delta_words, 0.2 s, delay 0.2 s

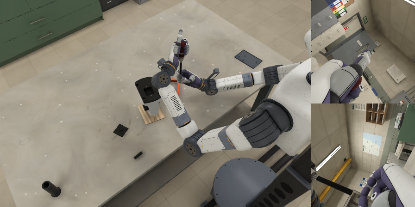R 64 947 831, -61 -54 -58, -64 -10 76, 0, tips 18 40 106, 19 53 108, 7 44 67, -10 41 60, -21 40 55. L 125 741 844, 95 -18 27, 30 16 -94, 0, tips 68 -94 79, 22 -39 77, 5 -36 73, -11 -33 68, -29 -43 73. Base. Camera 1165, -5 81 58, 100 6 0

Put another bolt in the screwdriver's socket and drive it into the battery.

R up 11 tipnear 1 ccw 2 tipleft 2t501502499i500499500m500500500r500500500l500500500 L up 1 tipaway 0t496498501i500500496m500498494r499499496l500500499
